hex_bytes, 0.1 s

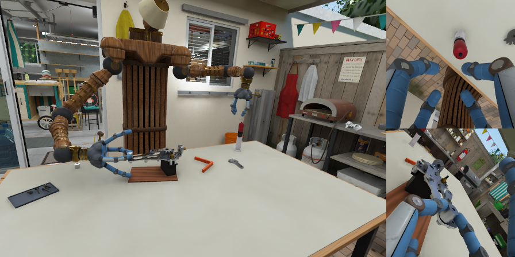R -288 400 864, 98 2 19, 19 0 -98, 21, tips 0 -20 179, 115 0 177, 0 21 179, -116 0 177. L 358 245 1385, -5 99 13, 43 14 -89, 61, tips 0 40 179, 41 0 179, 0 -40 179, -41 0 179. Base. Camera 540, 2 27 96, 100 -7 0

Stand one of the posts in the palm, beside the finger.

80B8027F4800800800E118007EB8058008008007FF80D7FD800800800800800800800800800B0A800800800800800800800800800800800800800800800
